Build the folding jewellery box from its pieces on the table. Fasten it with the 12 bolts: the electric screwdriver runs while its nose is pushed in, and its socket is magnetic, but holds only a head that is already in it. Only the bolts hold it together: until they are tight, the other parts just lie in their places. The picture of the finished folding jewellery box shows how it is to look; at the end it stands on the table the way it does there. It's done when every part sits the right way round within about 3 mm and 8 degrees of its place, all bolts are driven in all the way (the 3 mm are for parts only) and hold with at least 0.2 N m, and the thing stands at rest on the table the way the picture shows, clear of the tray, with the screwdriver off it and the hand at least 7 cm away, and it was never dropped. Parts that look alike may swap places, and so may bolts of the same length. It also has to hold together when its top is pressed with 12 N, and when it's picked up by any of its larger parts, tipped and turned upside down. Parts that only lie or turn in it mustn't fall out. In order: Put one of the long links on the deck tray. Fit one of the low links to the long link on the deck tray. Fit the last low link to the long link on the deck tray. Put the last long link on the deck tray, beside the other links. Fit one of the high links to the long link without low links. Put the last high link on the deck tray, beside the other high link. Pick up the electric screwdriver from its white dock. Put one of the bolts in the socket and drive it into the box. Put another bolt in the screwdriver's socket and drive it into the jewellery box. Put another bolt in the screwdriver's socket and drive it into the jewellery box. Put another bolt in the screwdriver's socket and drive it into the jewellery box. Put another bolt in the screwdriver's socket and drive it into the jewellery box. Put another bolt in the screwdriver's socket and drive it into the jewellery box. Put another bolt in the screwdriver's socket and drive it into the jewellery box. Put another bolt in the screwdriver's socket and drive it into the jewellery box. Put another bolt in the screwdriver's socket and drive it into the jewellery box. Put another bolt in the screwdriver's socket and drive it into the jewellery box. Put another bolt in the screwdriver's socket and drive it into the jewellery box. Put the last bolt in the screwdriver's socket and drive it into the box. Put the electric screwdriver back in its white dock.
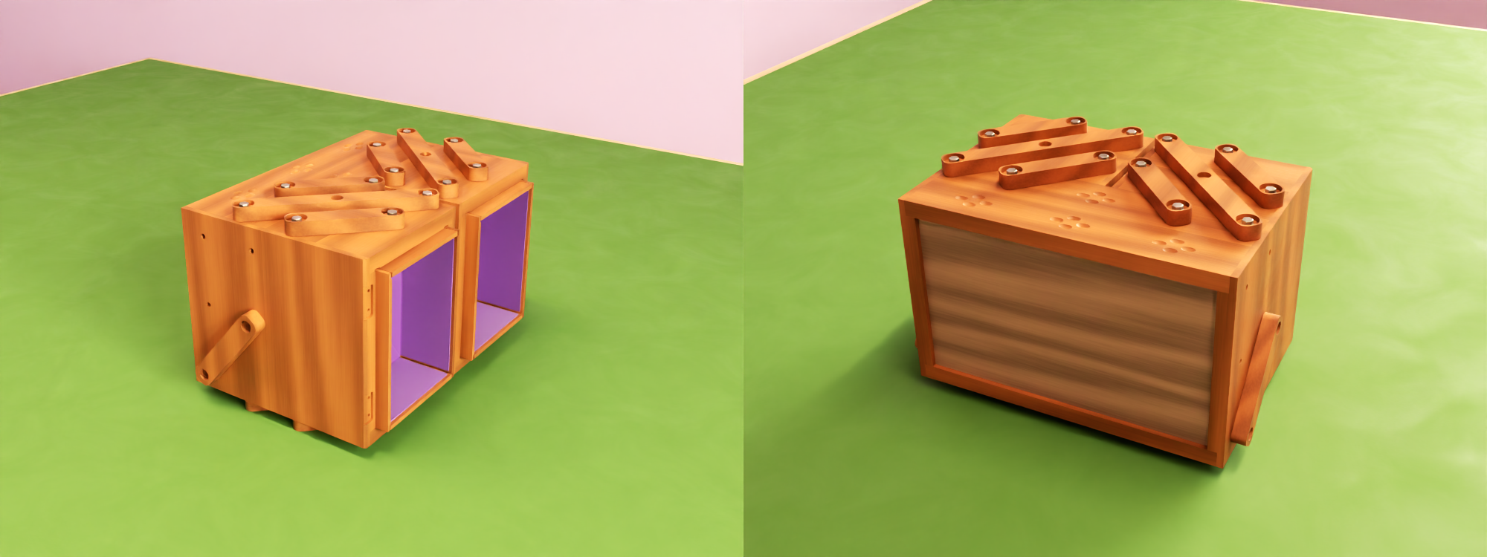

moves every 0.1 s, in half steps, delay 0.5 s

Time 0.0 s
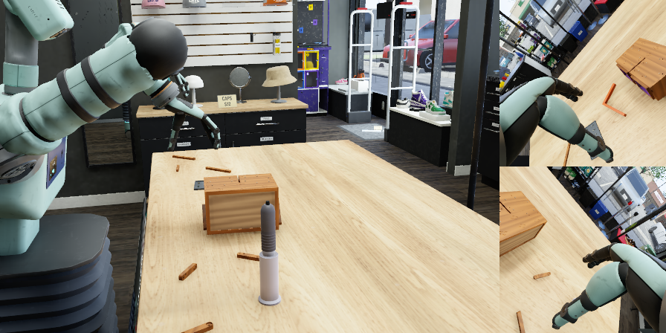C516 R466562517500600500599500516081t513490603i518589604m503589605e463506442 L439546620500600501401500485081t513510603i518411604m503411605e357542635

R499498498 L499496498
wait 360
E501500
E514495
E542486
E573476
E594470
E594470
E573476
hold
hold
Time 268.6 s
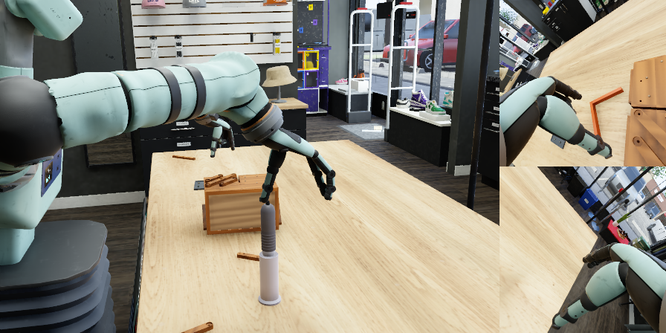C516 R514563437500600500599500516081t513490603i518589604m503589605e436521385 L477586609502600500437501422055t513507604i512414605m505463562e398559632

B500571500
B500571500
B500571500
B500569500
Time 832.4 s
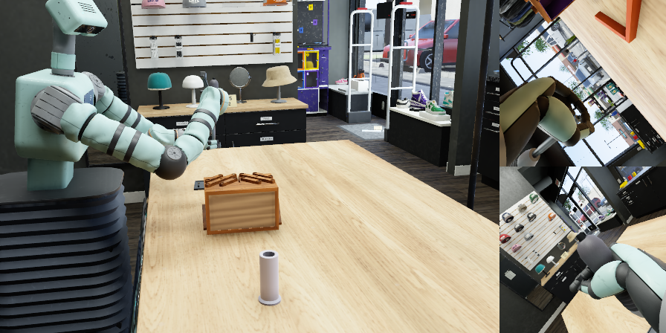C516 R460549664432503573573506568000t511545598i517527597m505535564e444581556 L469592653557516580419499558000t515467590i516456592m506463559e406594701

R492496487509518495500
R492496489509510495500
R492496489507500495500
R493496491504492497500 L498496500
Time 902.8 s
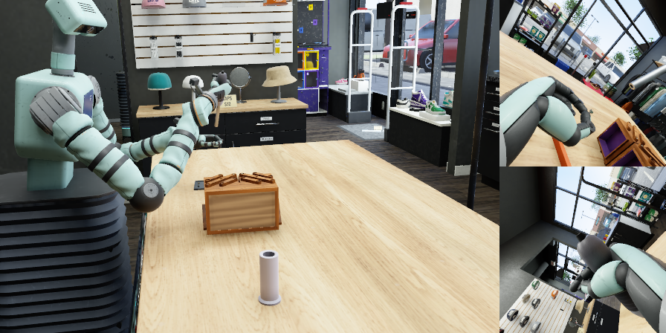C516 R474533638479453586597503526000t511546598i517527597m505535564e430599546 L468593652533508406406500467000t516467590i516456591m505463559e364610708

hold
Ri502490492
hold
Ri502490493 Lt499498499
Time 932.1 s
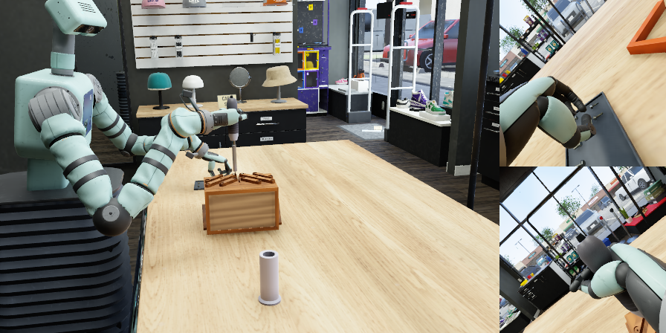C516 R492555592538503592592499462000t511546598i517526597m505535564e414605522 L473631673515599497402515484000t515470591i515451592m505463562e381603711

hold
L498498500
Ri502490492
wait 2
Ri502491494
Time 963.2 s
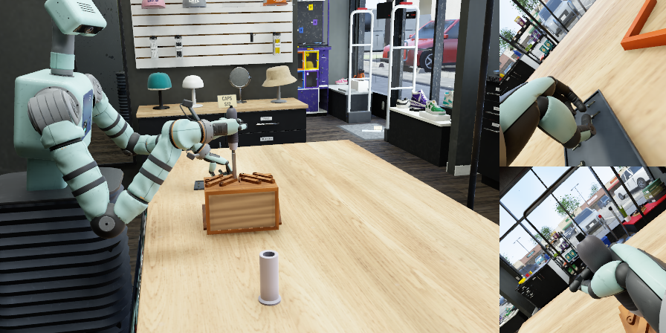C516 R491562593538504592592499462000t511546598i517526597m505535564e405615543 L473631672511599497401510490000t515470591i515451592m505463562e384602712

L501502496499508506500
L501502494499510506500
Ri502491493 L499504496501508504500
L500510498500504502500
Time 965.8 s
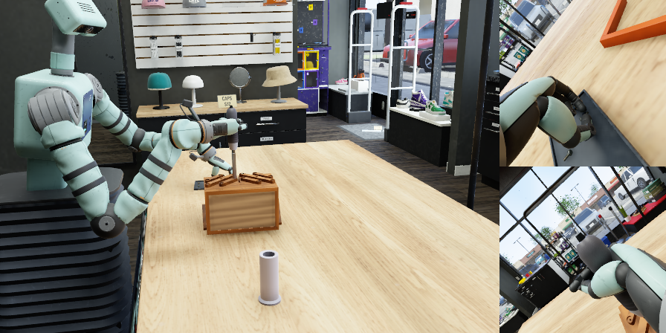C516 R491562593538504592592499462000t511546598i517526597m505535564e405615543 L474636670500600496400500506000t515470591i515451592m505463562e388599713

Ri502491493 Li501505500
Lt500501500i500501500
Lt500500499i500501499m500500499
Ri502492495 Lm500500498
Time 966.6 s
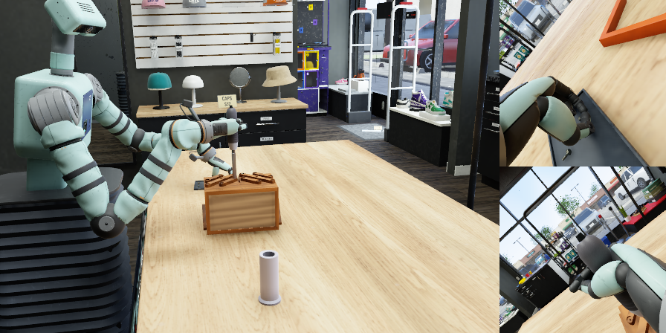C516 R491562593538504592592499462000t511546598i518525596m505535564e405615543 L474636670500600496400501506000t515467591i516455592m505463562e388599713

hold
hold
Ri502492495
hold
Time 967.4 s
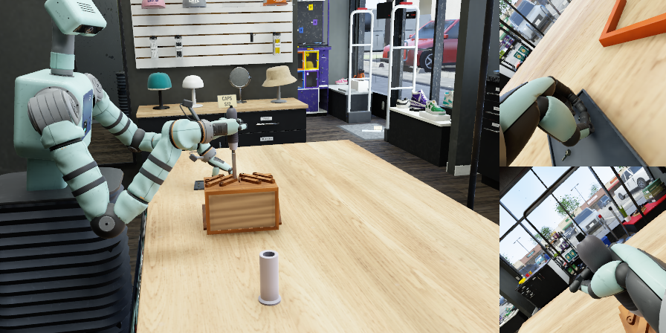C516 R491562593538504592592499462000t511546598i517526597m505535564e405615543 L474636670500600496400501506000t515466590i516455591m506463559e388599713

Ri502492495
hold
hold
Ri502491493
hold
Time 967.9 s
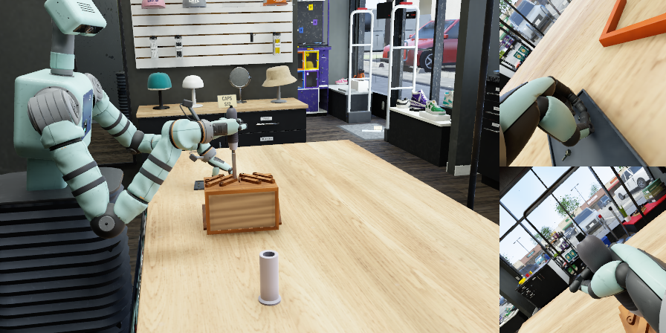C516 R491562593538504592592499462000t511546598i518525596m505535564e405615543 L474636670500600496400501506000t515466590i516455591m506463559e387601711

hold
Ri502492495
Ri501493495
hold
Ri502491494
Ri502492495
hold
Ri502491493
hold
Ri502491494
Ri502493495
hold
Ri502492494
hold
Ri501493495
hold
hold
Lt501499500
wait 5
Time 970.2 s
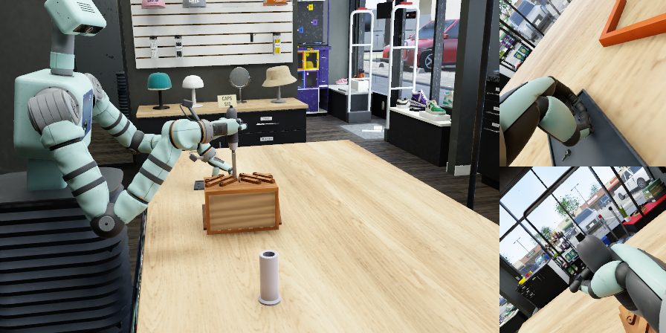C516 R491562593538504592592499462000t511546598i517525596m505535564e405615543 L474636670500600496400501506000t515466590i516455591m506463559e387601711

hold
hold
Lt500499500
Li500502500
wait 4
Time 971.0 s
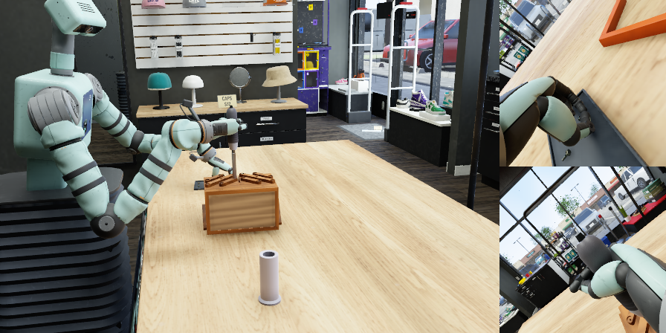C516 R491562593538504592592499462000t511546598i517525596m505535564e405615543 L474636670500600496400501506000t515466590i516455591m506463559e387601711

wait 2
L498498500
Rt510514493 L500488500
L500474498
L499452494504502499500
Rt510514492 L496434488510504497500
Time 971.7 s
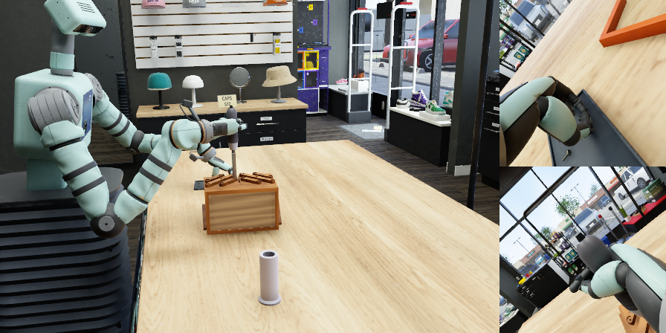C516 R491562593538504592592499462000t511546598i517525596m505535564e405615543 L474636670500600496400501506000t515466590i516455592m506463559e387601711

L496430484519506493500i500501499
L495434482527508492500
L495444482531510489500t500498499i500502499
Ri501493496 L495454482533510489500
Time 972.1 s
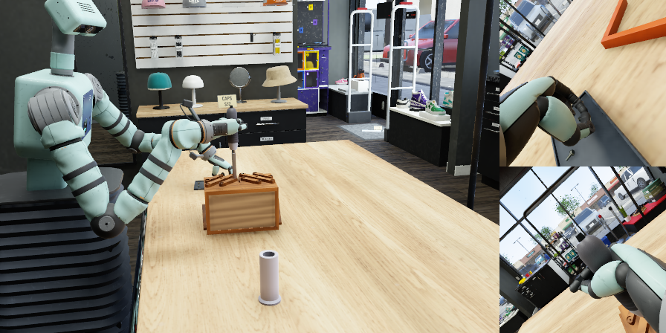C516 R491562593538504592592499462000t511546598i517526596m505535564e405615543 L474632670500600496400500506000t515467591i516456592m506463559e389599712

L495460482533510489500
Ri502492495 L493462483531510489500
L491464483531510489500
R500500498i502491493 L492464485533512491500
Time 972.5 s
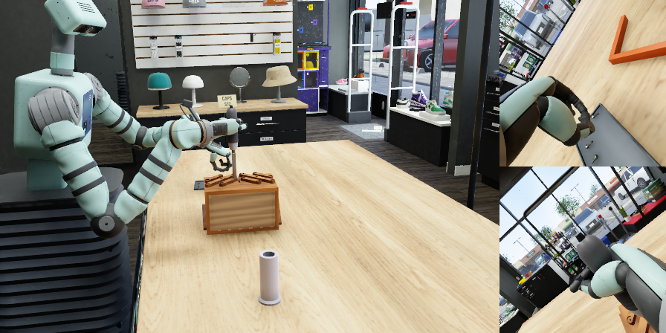C516 R491562593538504592592499462000t511546598i517526596m505535564e405615543 L473618667506599512401505512000t515466591i516456592m506463559e394596712

R500488498e508496487 L494466487533512491500
R498472500i502492494e523488476 L494468487533510489500
R494454513502496500500i501493496 L494472485533510489500
R486438530502490500500 L492474485531510489500
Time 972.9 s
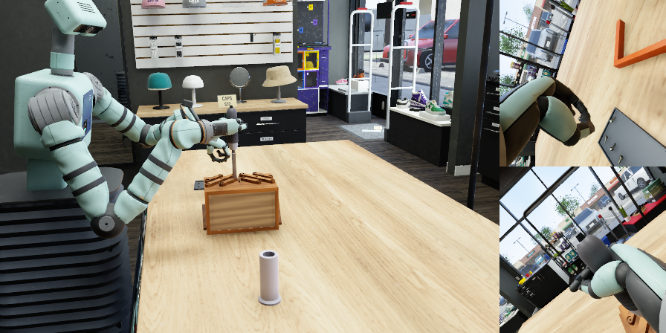C516 R491562593538504592592499462000t511546598i517527597m505535564e405615543 L472609665517592535403510521000t515466591i516456592m506463559e399594709

R479432548500484498500 L490478487531510489500
R473434561498480500500t510513493i502491493 L490480489533510489500
R470446573498478502500i502490492 L492484487531510489500e516482500
R469460579500474500500i502491493 L494484487531512489500
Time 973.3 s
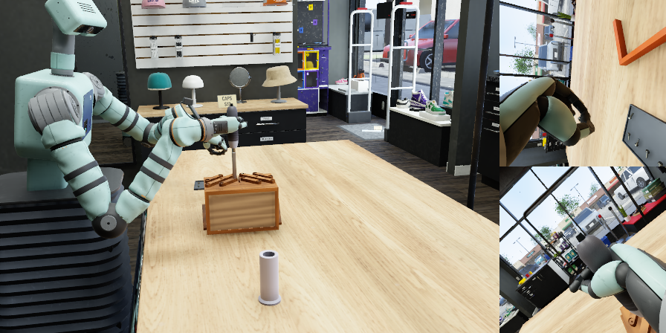C516 R492560593539503592592500461000t511546598i517526596m505535564e407614540 L472603663526581552405511531000t515466590i516456592m506463559e403593707

R468474582500472500500i502493495 L492484487533512489500
R464486584498472502500 L492484487531510489500
R464492586498472502500i501493496e522482523 L494486487531510489500
R464494586498470500500e529476506 L494488487531510489500
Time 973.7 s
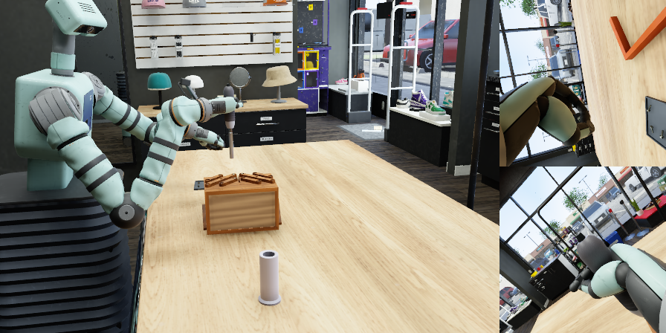C516 R487545605526503596597500474000t511546597i517526596m505535564e422606546 L471597660538561569410509542000t515466590i516456592m506463559e407591705

R464496584498470500500e531474507 L492492487527510492500
R462496585498470502500i502491493 L494494489523508493500
R462496586500470502500e528472522 L495496491517506493500
R462498586500470502500e531464516 L495498493512504496500
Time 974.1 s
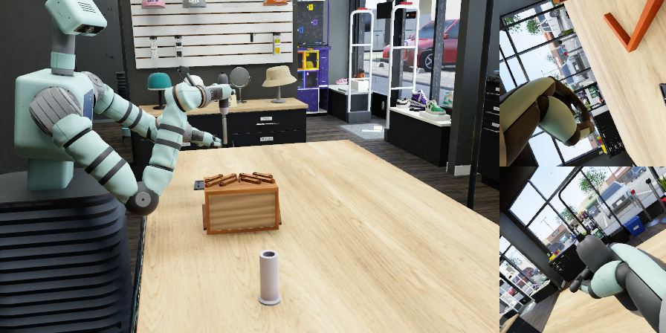C516 R480541622508503600600501491000t511546598i518525596m505535564e426603551 L470594657548542577414506550000t515466590i516456592m506463559e409589705

R464500586498470502500i501493495
R464500586498470500500e534454521
R465502588500470500500e534450523
R466504584500472502500e532446526
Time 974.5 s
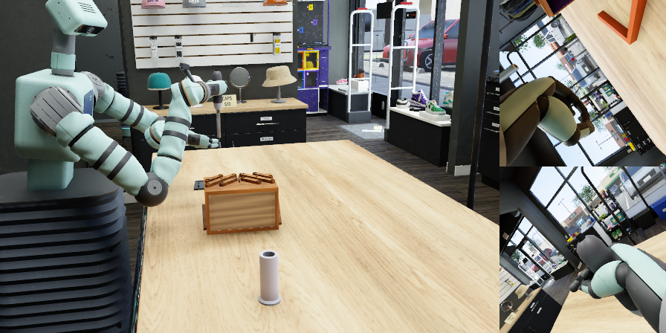C516 R470540644483503598599502517000t511546598i517526596m505535564e433596557 L469592654556520580418500557000t515466590i516456592m506463559e412585704

R470514569500476502500
R477524550500482502500e513474516
R487528524500490500500
R496526503
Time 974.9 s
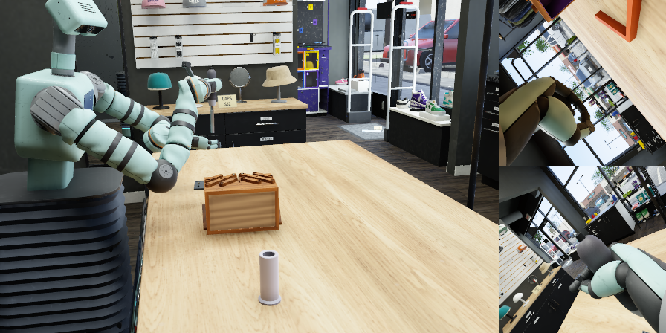C516 R462541663461503592592503539000t511546598i517526596m505535564e440587562 L469592654557516580419499558000t515466590i516456592m506463559e412585704

R497514496 Lt500499500
R497502496498500500500
hold
Rt509513493
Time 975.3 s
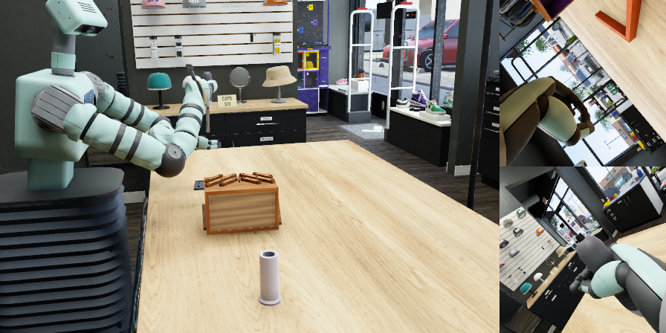C516 R456544677447502585585504553000t511546598i517526596m505535564e443581566 L469592654557517580419499558000t515466590i516456592m506463559e412585704

hold
hold
hold
R498496498500500498500
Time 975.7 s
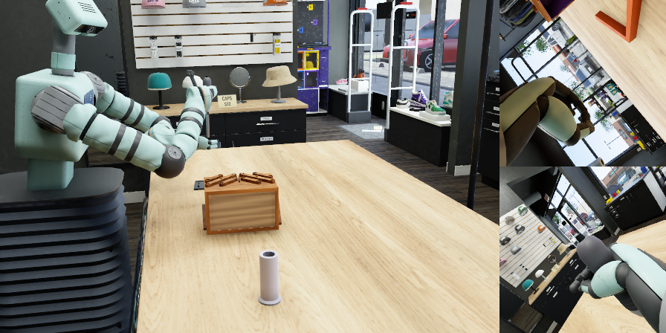C516 R456548677446502584584505554000t511546598i517526596m505535564e442583565 L469592654557517580419499558000t515466591i516456592m506463559e412585704

hold
hold
hold
hold
hold
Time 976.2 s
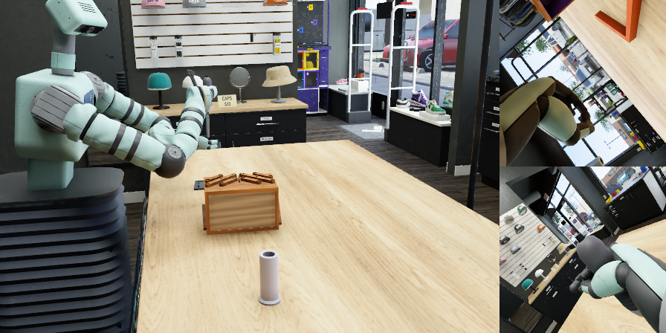C516 R456548677446503584584505554000t511546598i517526596m505535564e442582565 L469592654557517580419499558000t515466591i516456592m506463559e412585704

hold
hold
hold
hold
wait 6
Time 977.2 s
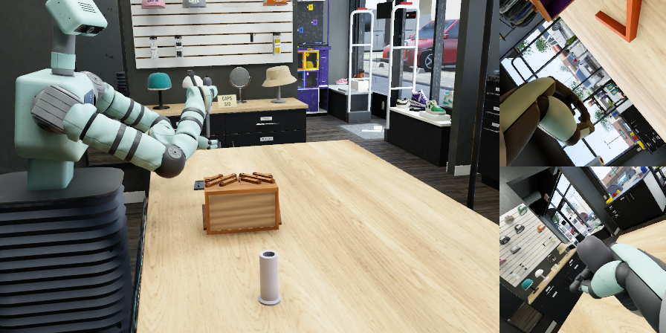C516 R456548677446503584584504554000t511546598i517526596m505535564e442582565 L469592654557517580419499558000t515466591i516456592m506463559e412585704

hold
hold
hold
hold
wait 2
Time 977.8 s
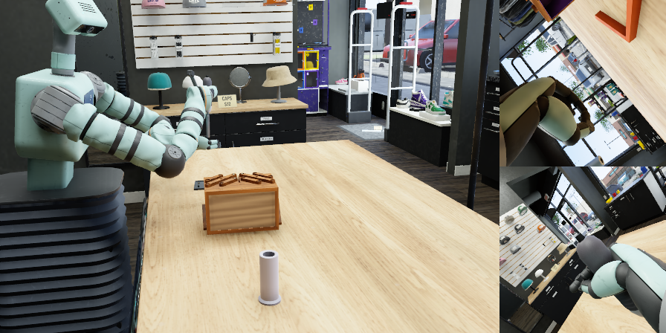C516 R456548677446503584584504554000t511546598i517526596m505535564e442582565 L469592654557517580419499558000t515466591i516456592m506463559e412585704

hold
hold
hold
hold
hold
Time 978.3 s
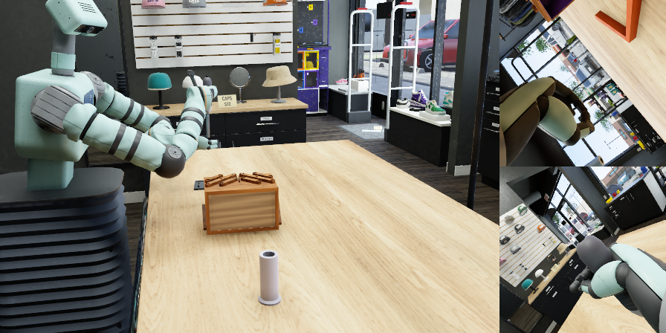C516 R456548677446503584584504554000t511546598i517526596m505535564e442582565 L469592654557517580419499558000t515466591i516456592m506463559e412585704

hold
Ri501493496
hold
Ri502492495
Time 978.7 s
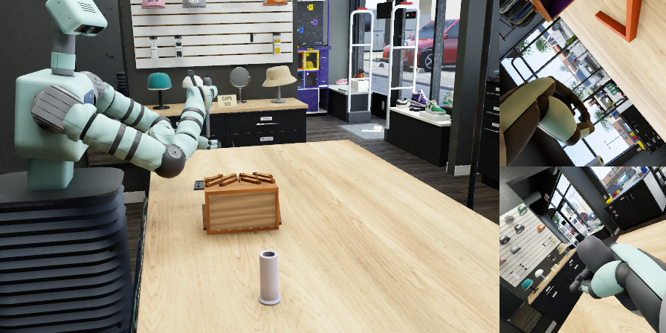C516 R456548677446503584584504554000t511546598i517526596m505535564e442582565 L469592654557517580419499558000t515466591i516456592m506463559e412585704

hold
Ri502491493
hold
Ri502492494
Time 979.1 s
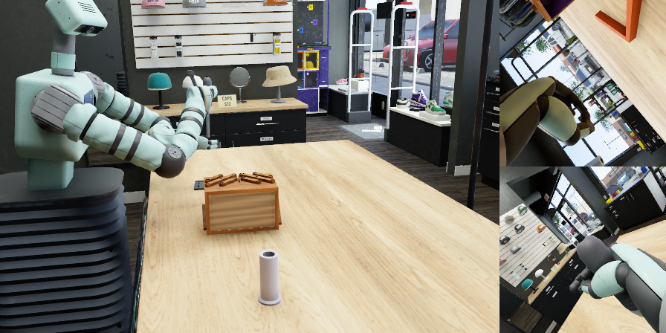C516 R456548677446503584584504554000t511546598i517526597m505535564e442582565 L469592654557517580419499558000t515466591i516456592m506463559e412585704

Ri501493496
hold
hold
Ri502491493
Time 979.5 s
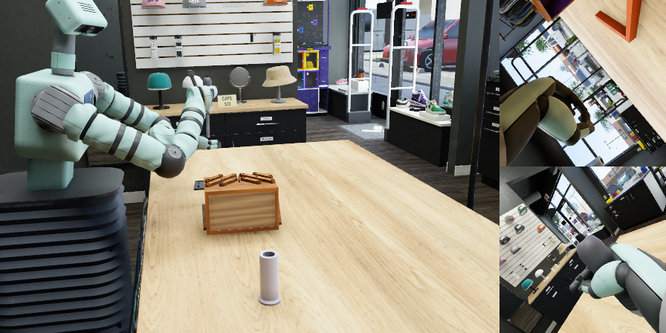C516 R456548677446503584584504554000t511546598i517526596m505535564e442582565 L469592654557517580419499558000t515466591i516456592m506463559e412585704

Ri502490492
Ri502491493
Ri502493495
hold
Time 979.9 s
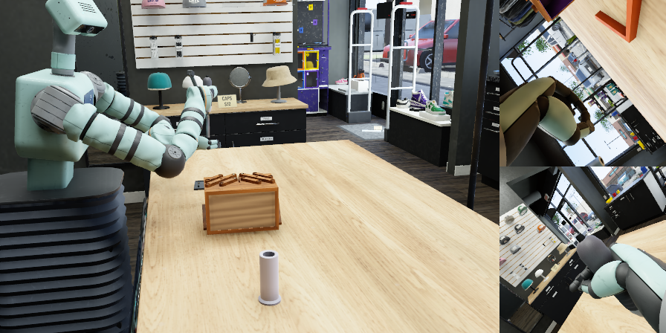C516 R456548677446503584584504554000t511546597i517527597m505535564e442582565 L469592654557517580419499558000t515466591i516456592m506463559e412585704

Ri501493496
hold
hold
Ri502491493
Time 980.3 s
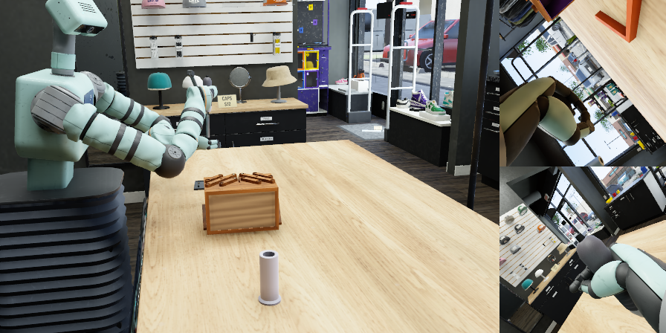C516 R456548677446503584584504554000t511546597i517526596m505535564e442582565 L469592654557517580419499558000t515466591i516456592m506463559e412585704

hold
hold
Ri502493495
hold
Ri501493496
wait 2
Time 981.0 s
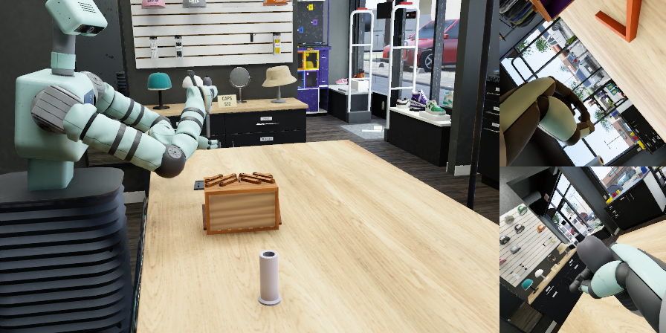C516 R456548677446503584584504554000t511546597i517525596m505535564e442582565 L469592654557517580419499558000t515466591i516456592m506463559e412585704

Ri502491493
hold
hold
Ri502493495
hold
Ri501493496
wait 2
